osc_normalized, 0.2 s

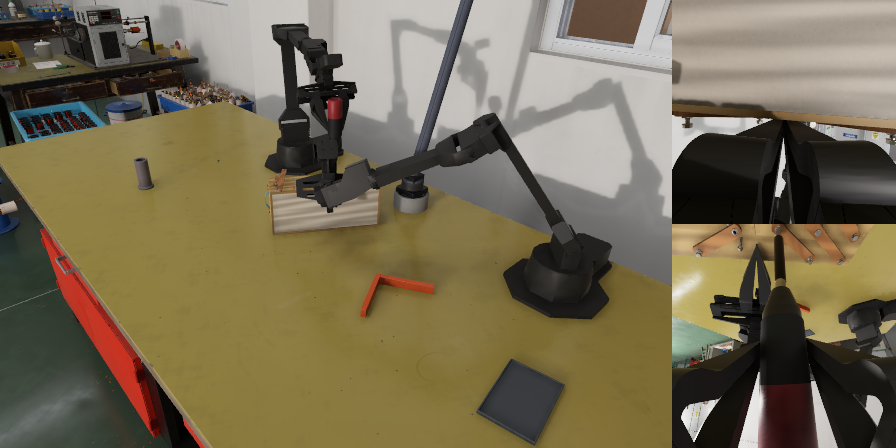R 236 -71 278, 29 68 -67, -92 39 1, 35. L 272 -65 135, -57 -76 -31, 80 -60 -1, 0. Camera 1002 781 664, -58 -64 -50, -74 67 1

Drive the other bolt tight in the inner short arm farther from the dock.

[-0.001, -0.005, 0.016, -0.006, -0.001, 0.001, 0.23, 0.000, 0.000, 0.000, 0.000, 0.000, 0.000, 1.00]
